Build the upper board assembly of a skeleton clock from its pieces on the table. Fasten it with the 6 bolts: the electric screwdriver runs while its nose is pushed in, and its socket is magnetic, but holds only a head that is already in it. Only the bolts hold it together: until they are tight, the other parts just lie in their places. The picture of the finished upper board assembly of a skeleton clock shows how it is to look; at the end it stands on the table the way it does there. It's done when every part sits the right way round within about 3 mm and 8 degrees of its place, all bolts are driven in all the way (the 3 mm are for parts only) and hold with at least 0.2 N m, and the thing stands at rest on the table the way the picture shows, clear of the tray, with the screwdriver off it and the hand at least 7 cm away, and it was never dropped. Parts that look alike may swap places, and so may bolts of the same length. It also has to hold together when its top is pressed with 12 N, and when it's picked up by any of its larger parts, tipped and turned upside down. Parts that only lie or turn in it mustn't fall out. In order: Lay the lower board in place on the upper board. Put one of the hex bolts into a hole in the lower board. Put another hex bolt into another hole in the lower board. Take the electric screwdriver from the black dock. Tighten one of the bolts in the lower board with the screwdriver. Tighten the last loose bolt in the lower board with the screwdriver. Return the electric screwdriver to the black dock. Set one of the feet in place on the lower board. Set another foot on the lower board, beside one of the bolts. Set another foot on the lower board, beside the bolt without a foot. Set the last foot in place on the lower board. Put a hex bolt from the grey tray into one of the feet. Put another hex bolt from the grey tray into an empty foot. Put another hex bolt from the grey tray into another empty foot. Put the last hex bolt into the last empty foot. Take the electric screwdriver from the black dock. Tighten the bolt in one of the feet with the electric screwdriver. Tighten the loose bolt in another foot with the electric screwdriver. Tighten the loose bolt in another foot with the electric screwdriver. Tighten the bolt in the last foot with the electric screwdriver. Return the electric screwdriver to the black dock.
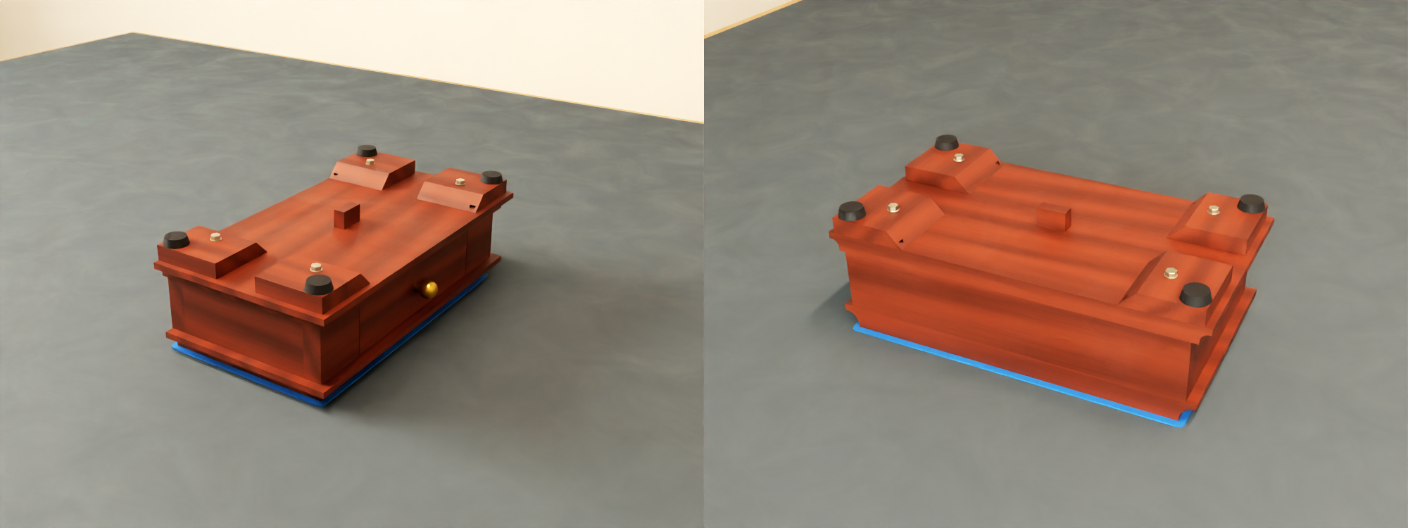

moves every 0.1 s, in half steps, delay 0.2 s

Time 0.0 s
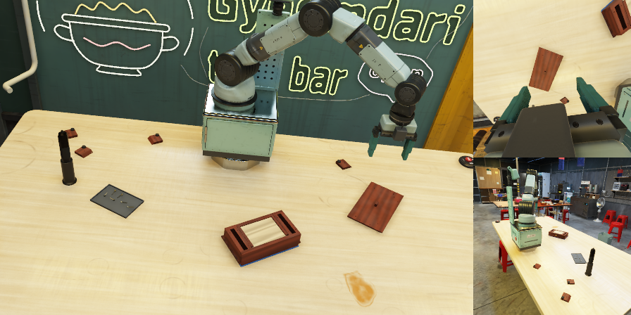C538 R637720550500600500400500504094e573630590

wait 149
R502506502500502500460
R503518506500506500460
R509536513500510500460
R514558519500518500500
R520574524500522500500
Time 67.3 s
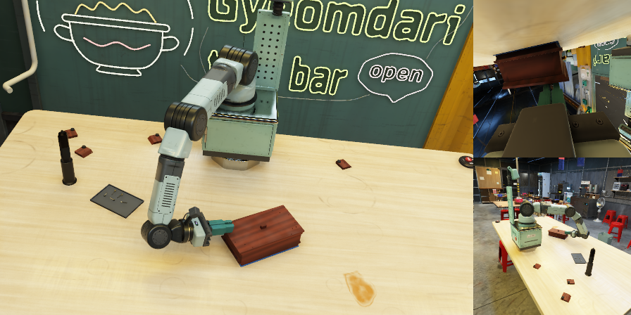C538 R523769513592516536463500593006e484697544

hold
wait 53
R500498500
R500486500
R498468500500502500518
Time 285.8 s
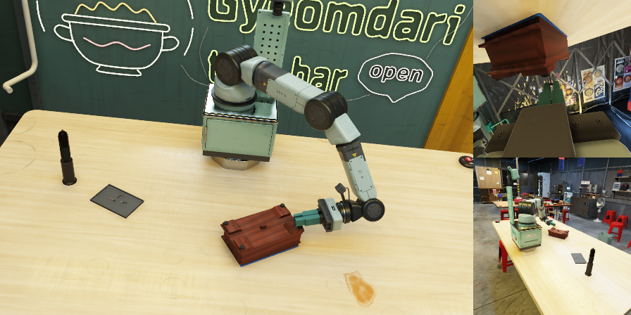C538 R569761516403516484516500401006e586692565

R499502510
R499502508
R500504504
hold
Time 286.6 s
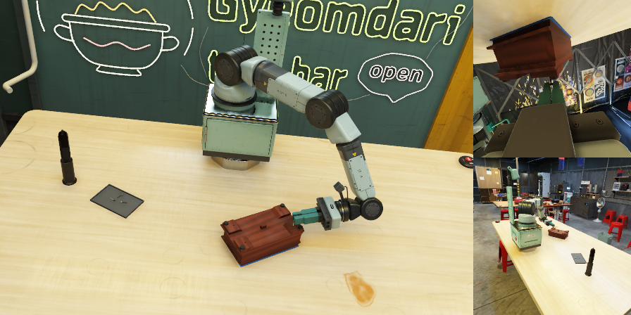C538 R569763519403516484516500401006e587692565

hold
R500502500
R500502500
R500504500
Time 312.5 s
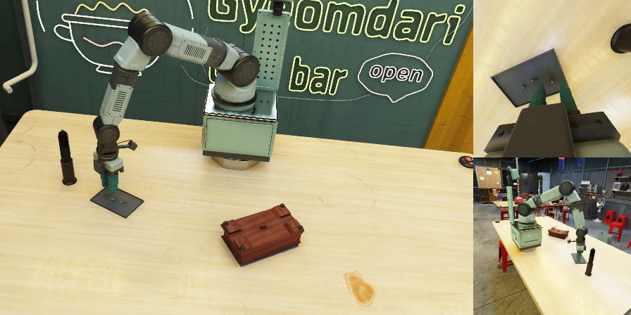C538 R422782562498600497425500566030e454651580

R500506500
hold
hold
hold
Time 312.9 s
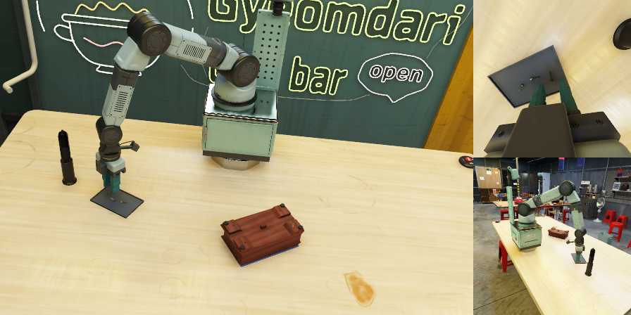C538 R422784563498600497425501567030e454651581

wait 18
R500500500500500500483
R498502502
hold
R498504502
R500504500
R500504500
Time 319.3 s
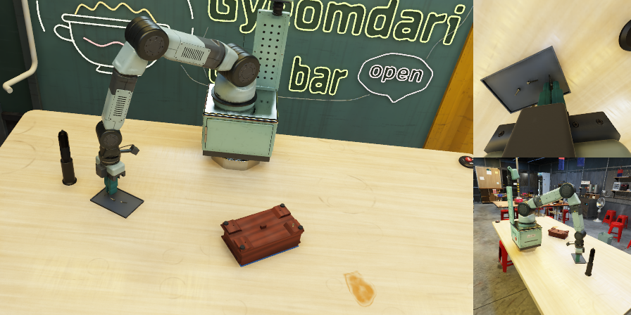C538 R422788563498600497425501567006e452654580

R523450494504490496500
R547440490511478491500
R576448487517466488500
R594464487523456486500
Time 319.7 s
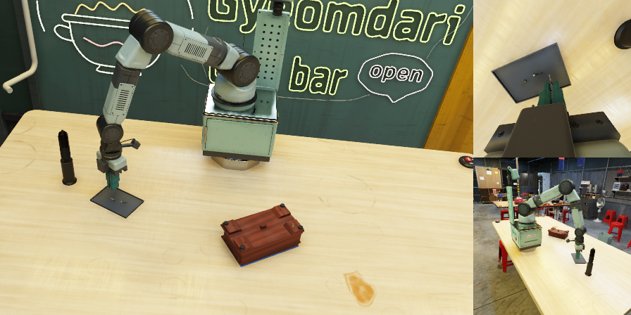C538 R425780562500600499422501563006e455649581

R602478485527452486500
R604482485527450488500
R604484483529450491500
R602486485529450493500
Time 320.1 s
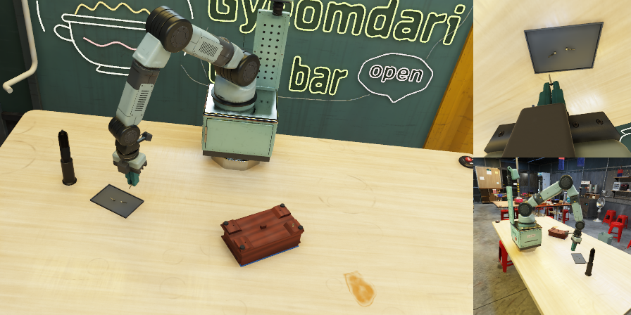C538 R444773560506598517406500535006e468642572

R602484481531450495500
R600482481530450499500
R596484481530452503500
R596484481530450503500
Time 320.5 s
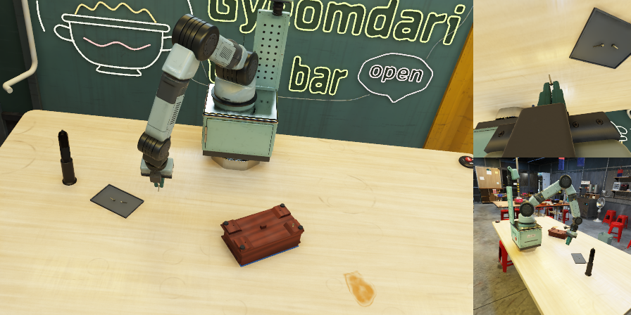C538 R466770556500592538400500500006e487641560

R594482481530450507500
R594480481527450509500
R592482480527452513500
R590484478525452514500
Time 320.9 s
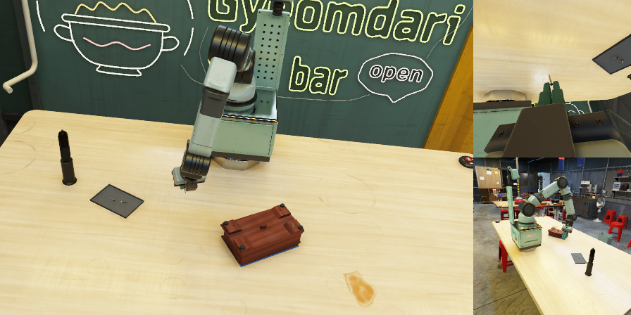C538 R486766553479582553407500464006e510643552

R593486476525450516500
R593486476522450518500
R591486474522450520500
R591482470520450522500
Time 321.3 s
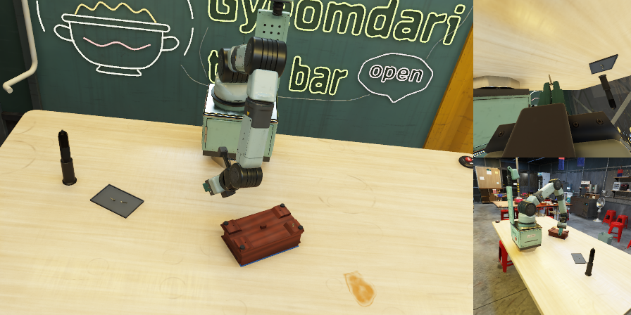C538 R504762549452569554425500434006e534647550

R589480468518450524500
R591478468514450525500
R593480468512450527500
R595482469509450529500
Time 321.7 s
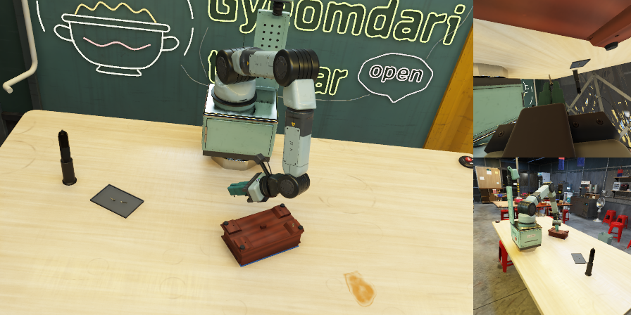C538 R523758543424552540454501411006e556654554

R595484467507450529500
R598484465505450529500
R589492466502454526500
R579502469500460524500
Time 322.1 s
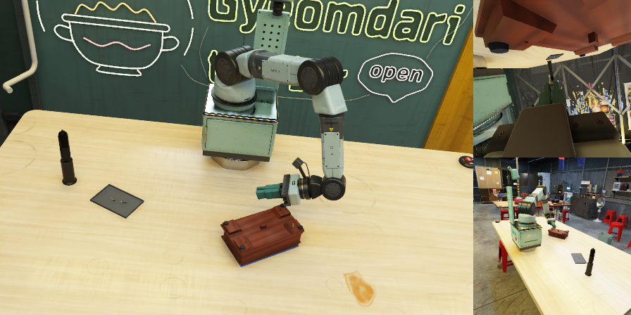C538 R543754536406533511488500401006e576663562

R561518475498470518500
R544532482499480512500
R523534490499488506500
R508526497
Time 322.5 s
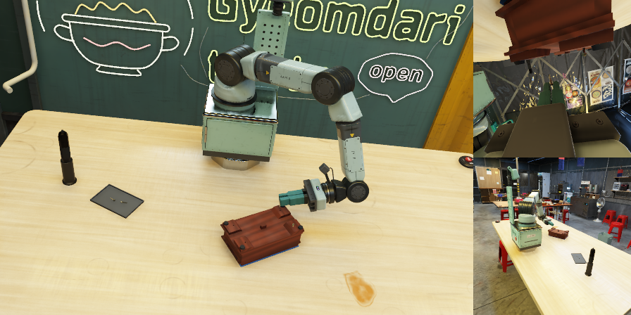C538 R559756530403518487514500401006e588674570

R500514500
hold
hold
R500500500
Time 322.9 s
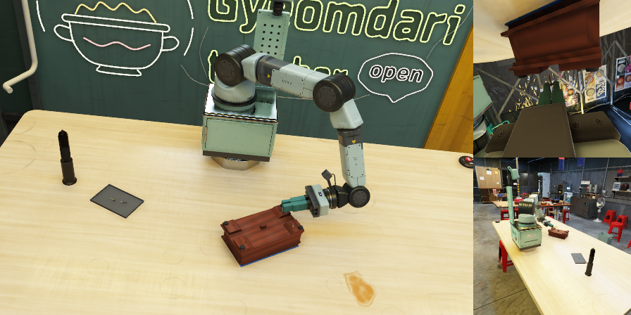C538 R561761530403516483517500402006e591681571

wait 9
R500500502
R499500506
R499502510
R499502512
R499502512
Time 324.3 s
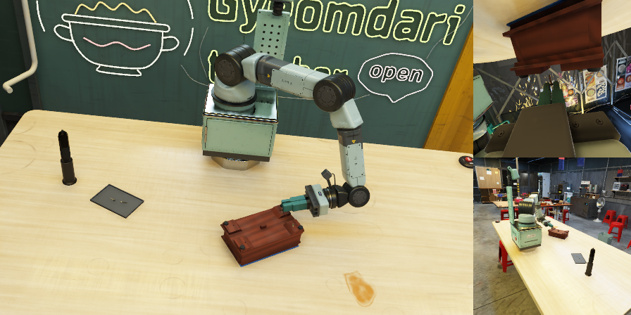C538 R561761530403517483517500401006e591680572

R499502510
R499504510
R499504512
R499504512
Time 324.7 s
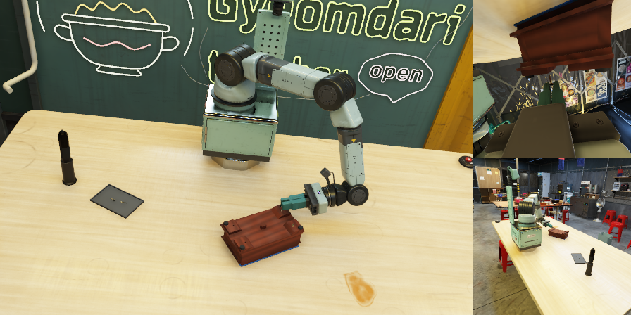C538 R560761533403517483517500401006e591680572

R499504510
R499504508
R500504504
R500504502
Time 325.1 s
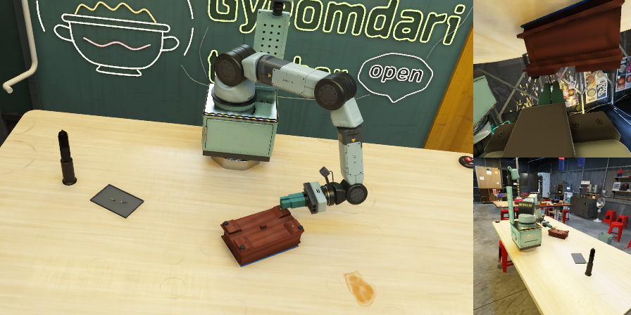C538 R560762535403516483517500401006e592680573

R500504500
R500504500
hold
R498502500
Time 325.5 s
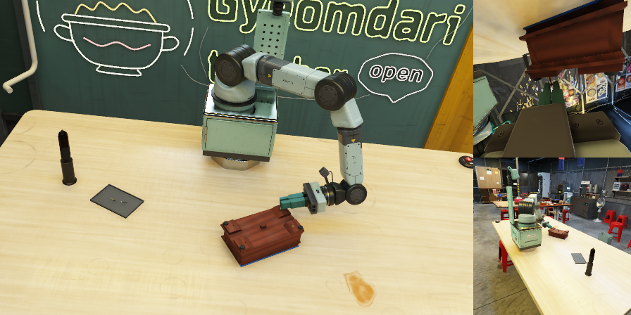C538 R560763535403517483517500401006e592680573

R500502500
R500502500
R500502500
R500504500
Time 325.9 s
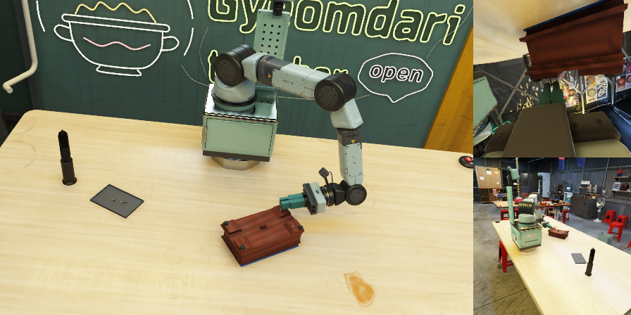C538 R560763535403517483517500401006e592681573

hold
R500502500
R500502500
R500504500
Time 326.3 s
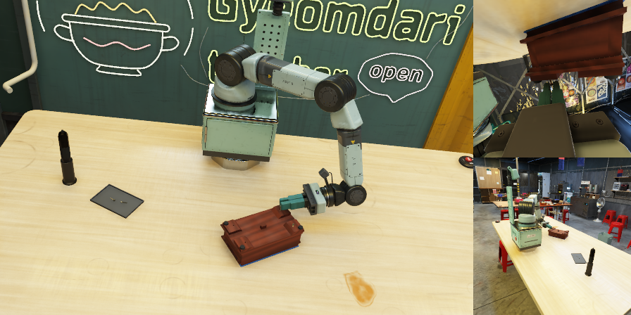C538 R560764535403516483517500401006e592681573

R500506500
R500506500
R500506500
R500506500
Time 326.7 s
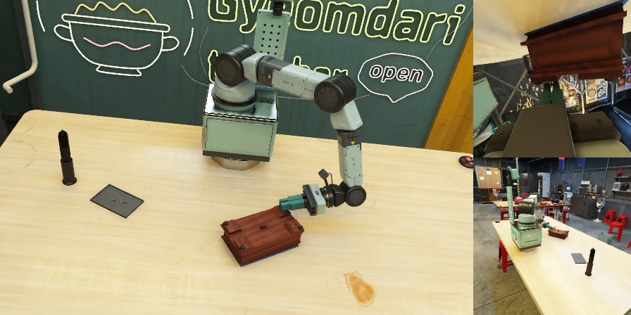C538 R560765535403516483517500401006e592682573

hold
R500504500
hold
R500502500
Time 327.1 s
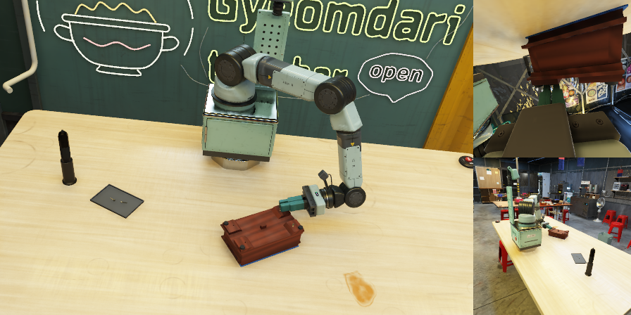C538 R560766535403516483517500401006e592683573

R500502500
hold
R500502500
R500502500
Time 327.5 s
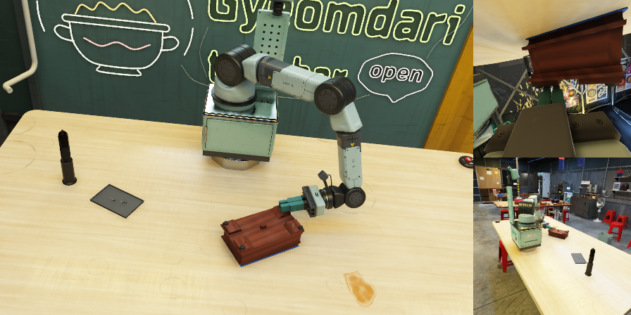C538 R560766535403516483517500401006e592684573

hold
R500502500500500500500
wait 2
Re507504509
R500502500500500500514
R500502500500500500506
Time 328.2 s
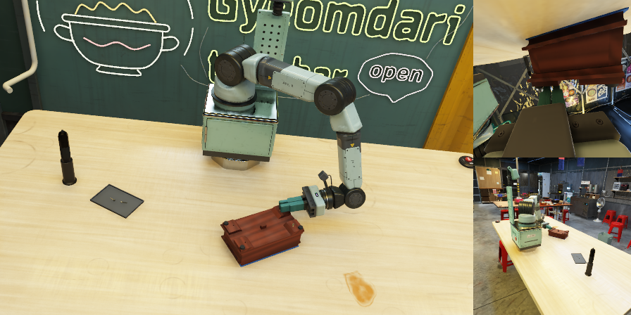C538 R560766535403516483517500401006e593684573

hold
R500502500
hold
hold
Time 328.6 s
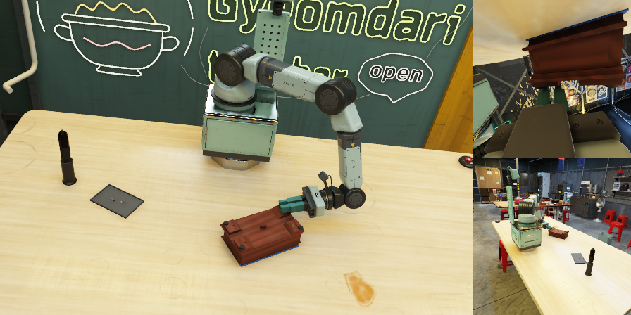C538 R560767535403516483517500401012e593684574

hold
hold
hold
hold
hold
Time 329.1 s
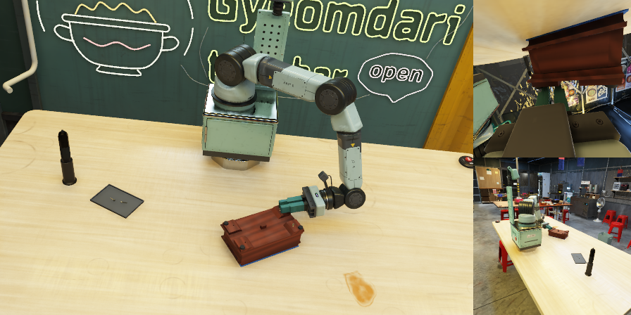C538 R560767535403516483517500401012e593685574

hold
hold
hold
hold
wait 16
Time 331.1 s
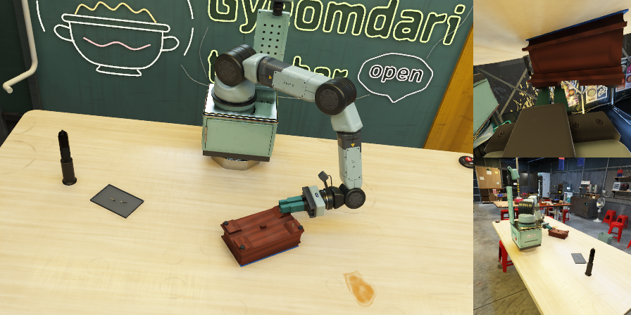C538 R560767535403516483517500401012e593685574

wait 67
R500500500
R500486500
R498468502500500500518
R478452504500504498500
R451448508500510496500
R423462511501516494500
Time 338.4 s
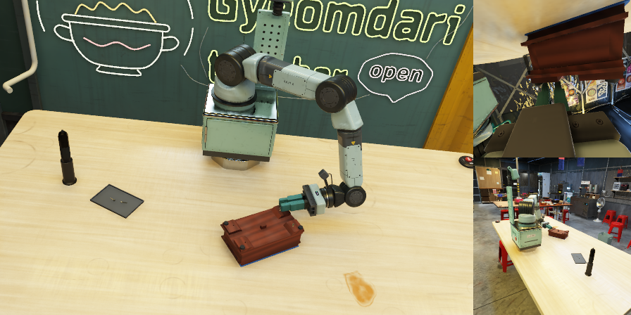C538 R560764535403516483517500401012e593682574

R402480515501518492500
R392498516501520490500
R396508515501520490500
R394512516501522492500
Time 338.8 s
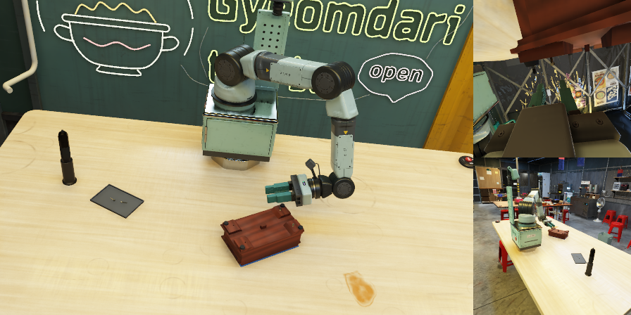C538 R545756537402520493508500400030e587669570

R396512519499520492500
R396514517499520492500
R396514515499520490500
R394514514499520490500
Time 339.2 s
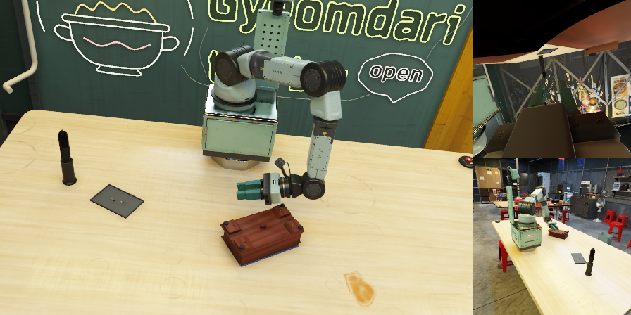C538 R523758541404526507493500400030e577665562

R394512516499520492500
R398514517499520492500
R396516517497520492500
R394516516497520492500
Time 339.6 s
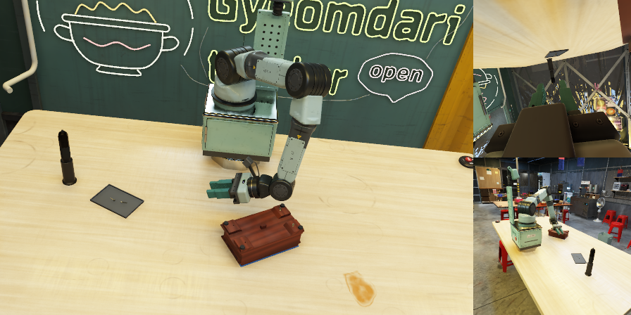C538 R501761544408532520479501402030e565664554

R396514517497520492500
R396512515497520492500
R400512513497518492500
R396512515497518492500
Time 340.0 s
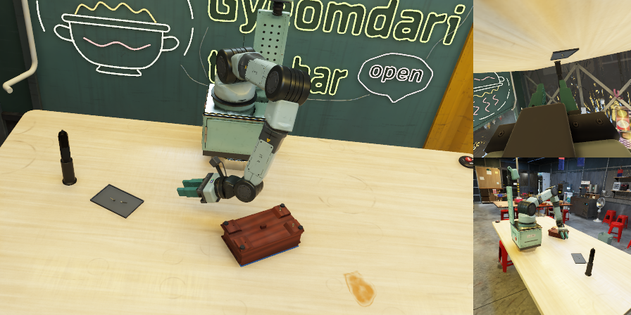C538 R479764547414538533464501407030e549665546

R396514517495518491500
R394514518495520491500
R394514520495520491500
R400516515495518493500
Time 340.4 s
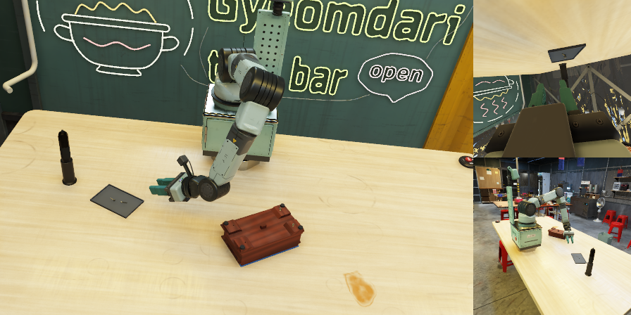C538 R458767550422544543452501412030e531666541

R400518515495518493500
R417524510495516493500
R435530508496512496500
R453540506498508498500
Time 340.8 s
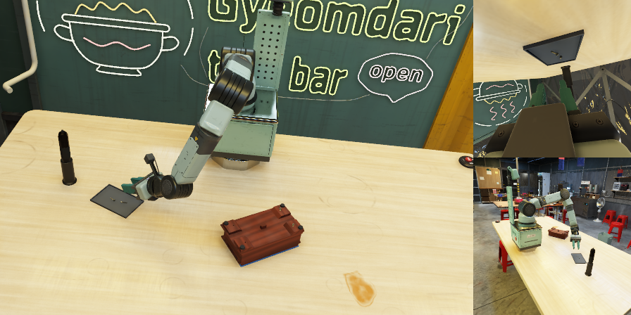C538 R436770553431550553440501420030e510669540

R468546503498506498500
R484540501
R494530501
R500516500
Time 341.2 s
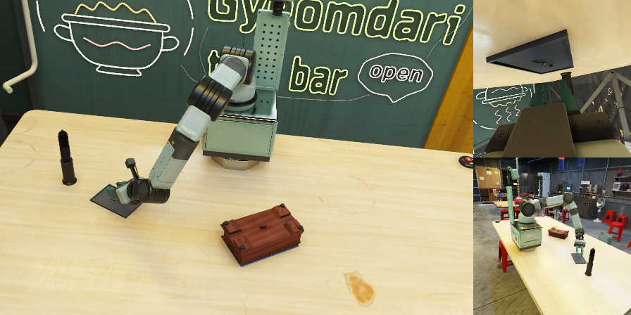C538 R425778554436552557434501425030e498676540

hold
hold
hold
hold
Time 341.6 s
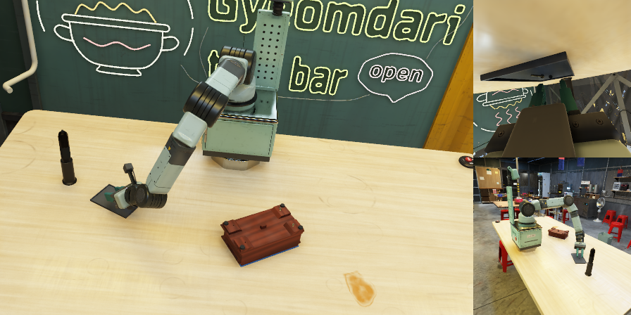C538 R424782554437553557434501425030e497680540

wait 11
R500500500500500500483
R502502498500498500500
R503506494500494500500
R503506494500492500500
R502506498
R500506500
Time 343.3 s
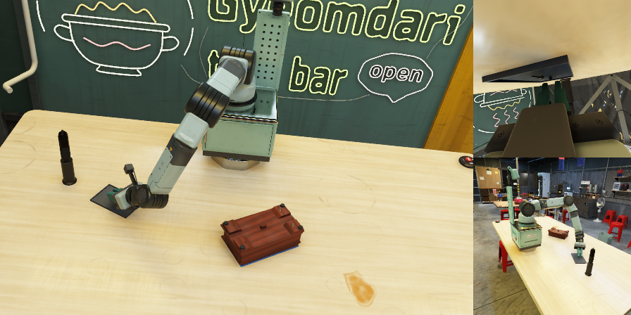C538 R425783554435553555436501423013e498680540

R500508502
R500508500
R500508500
hold
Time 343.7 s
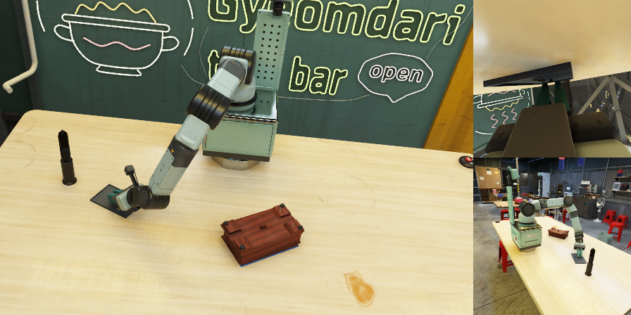C538 R425784554435553554437501423013e499681539

R500504500
hold
R500504500
R500500500
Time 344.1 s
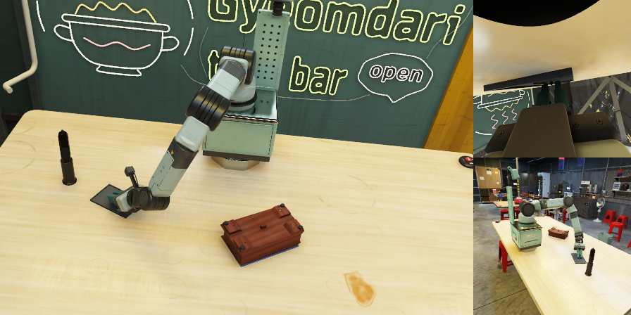C538 R425785554435553554437501423013e499683539

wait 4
R500500500500500500487
hold
hold
hold
